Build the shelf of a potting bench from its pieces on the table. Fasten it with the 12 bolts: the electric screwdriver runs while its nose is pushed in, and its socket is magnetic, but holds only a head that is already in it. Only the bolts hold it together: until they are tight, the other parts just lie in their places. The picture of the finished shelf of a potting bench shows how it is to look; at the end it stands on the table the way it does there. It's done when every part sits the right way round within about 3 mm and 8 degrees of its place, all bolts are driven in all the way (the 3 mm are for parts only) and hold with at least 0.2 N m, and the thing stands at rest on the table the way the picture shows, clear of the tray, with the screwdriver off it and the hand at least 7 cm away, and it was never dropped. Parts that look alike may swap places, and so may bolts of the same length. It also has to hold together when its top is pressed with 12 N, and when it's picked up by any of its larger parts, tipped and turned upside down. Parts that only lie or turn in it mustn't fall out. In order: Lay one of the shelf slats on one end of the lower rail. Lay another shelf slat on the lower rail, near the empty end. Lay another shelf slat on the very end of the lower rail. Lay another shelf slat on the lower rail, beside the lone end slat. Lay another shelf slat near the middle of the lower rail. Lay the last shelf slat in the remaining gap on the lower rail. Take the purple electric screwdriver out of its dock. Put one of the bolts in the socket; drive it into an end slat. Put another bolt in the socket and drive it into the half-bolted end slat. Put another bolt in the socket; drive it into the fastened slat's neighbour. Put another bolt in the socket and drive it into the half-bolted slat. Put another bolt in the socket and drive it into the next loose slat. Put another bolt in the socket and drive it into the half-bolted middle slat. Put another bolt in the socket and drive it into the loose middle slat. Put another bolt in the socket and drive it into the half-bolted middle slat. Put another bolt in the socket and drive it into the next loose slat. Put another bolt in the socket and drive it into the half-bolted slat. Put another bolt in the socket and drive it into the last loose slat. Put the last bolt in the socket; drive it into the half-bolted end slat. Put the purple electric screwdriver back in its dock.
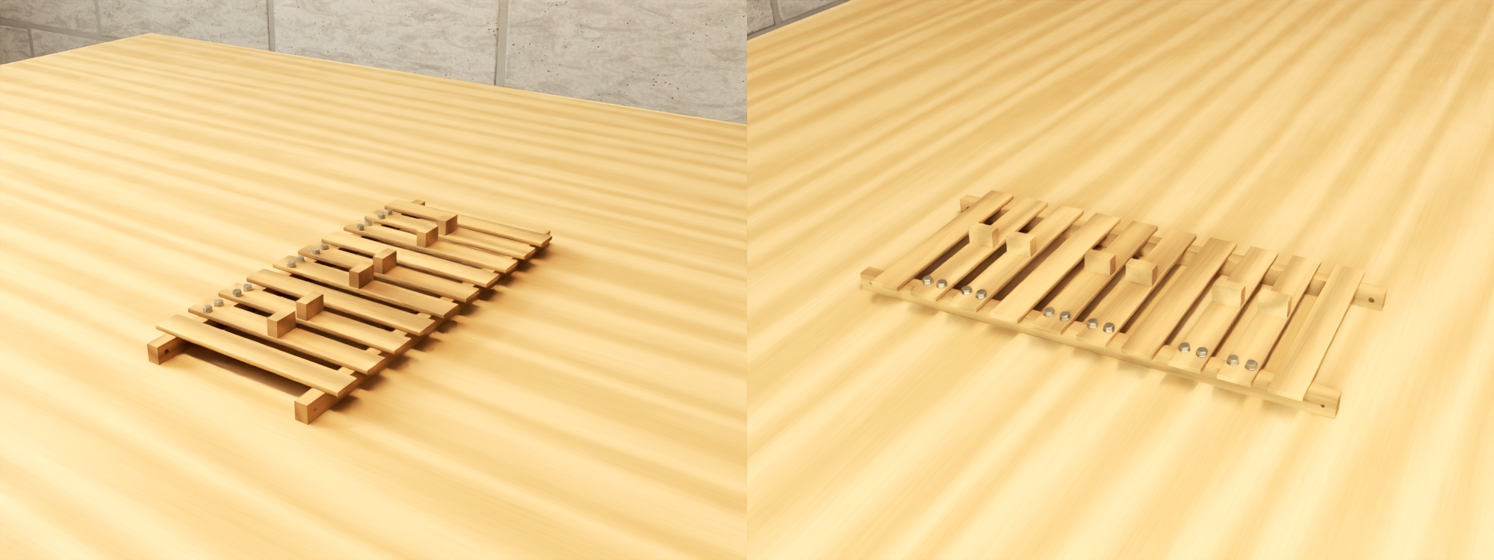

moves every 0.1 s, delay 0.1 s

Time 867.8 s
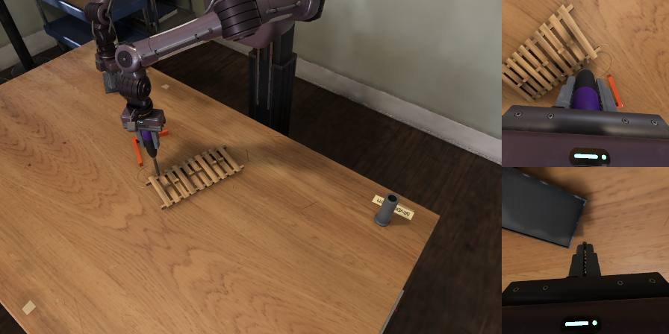C548 R364730565489599489575501434001e394613627 L426700453500600500401500514031e495599455

R525496468497472508500
R525497469498472509500
R525497469498472510500
R525498469498472510500
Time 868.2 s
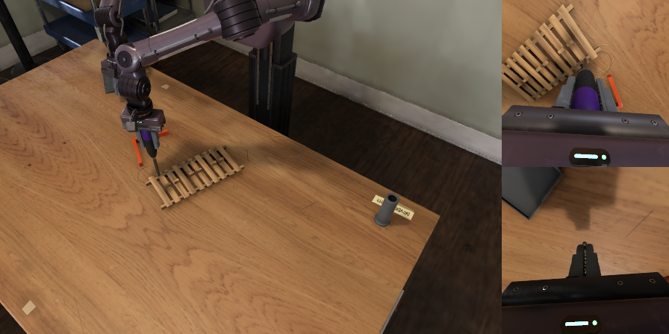C548 R374728551484597480596510472001e393615625 L426701453500600500401500514031e495599455

R524498469499472511500
R524498469499473511500
R525498469499473512500
R525499469500473513500
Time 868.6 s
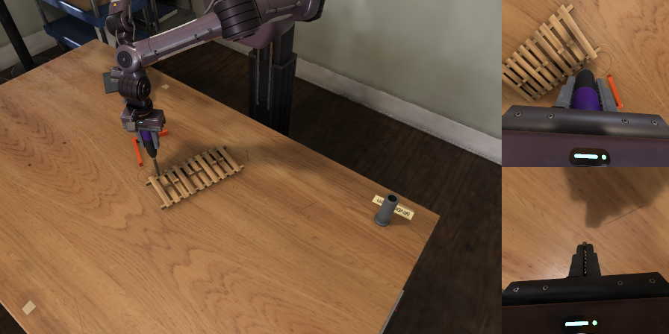C548 R384727537479593470596525513001e391621622 L426701453500600500401500514031e495599455

R525498469500473514500
R524498469500474514500e494518481
R524499469501474515500
R523498468501475516500
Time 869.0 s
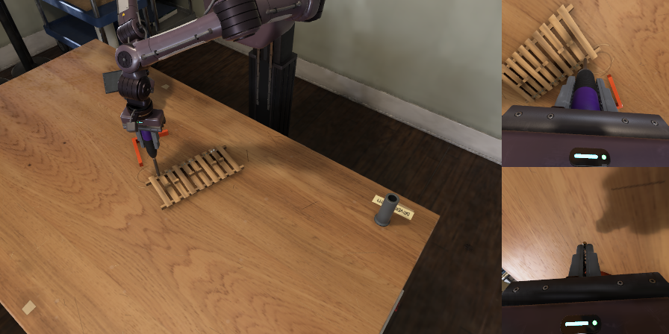C548 R395727523475589461576543549001e389629615 L426701453500600500401500514031e495599455

R524499469501475516500
R524499469502475516500
R524499468502476517500
R524498468502476518500
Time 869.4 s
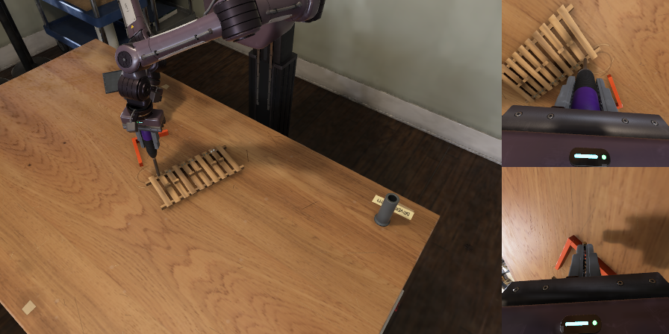C548 R404727509471583453539555574001e387638606 L426701453500600500401500514031e495599455

R523499468502476519500
R523499468503477519500e498512461
R523499468503478519500
R524499468503478520500
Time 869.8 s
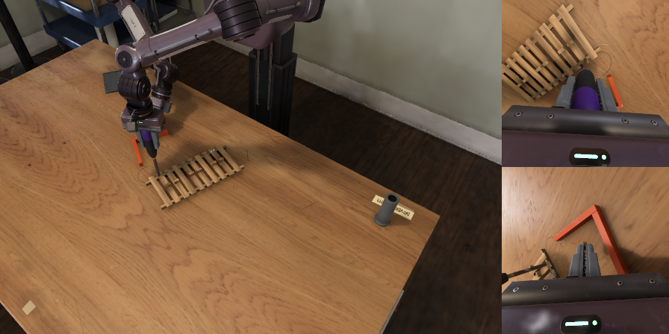C548 R414727495467577445495556582001e386646591 L426701453500600500401500514031e495599455

R524500468504479521500
R523500467504480521500
R523500467504480521500
R522501466504481521500
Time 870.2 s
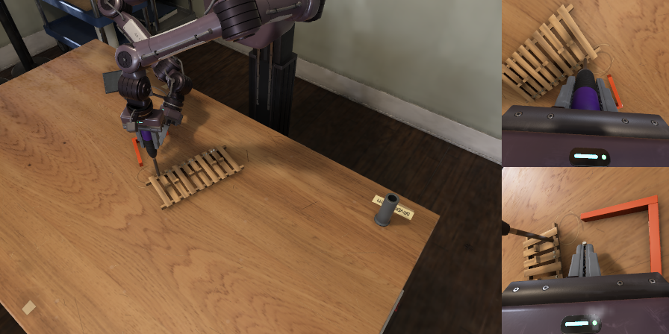C548 R424727480462569439453543577001e387647569 L426701453500600500401500514031e495599455

R520502465504482521500
R518502464505483521500
R515503463505484519500
R509505465504488515500
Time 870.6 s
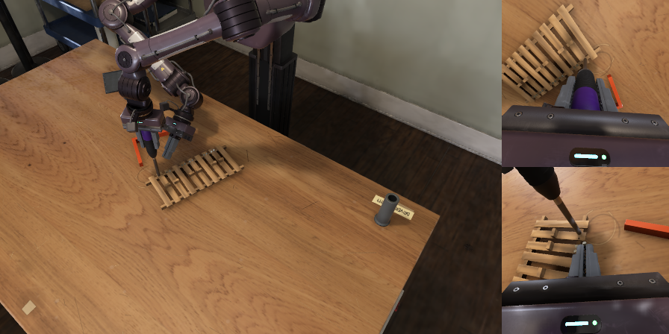C548 R432728464459561432423517562001e394646547 L426701453500600500401500514031e495599455

R502507469502492511500
R497508476501495506500
R494507482
R495504489
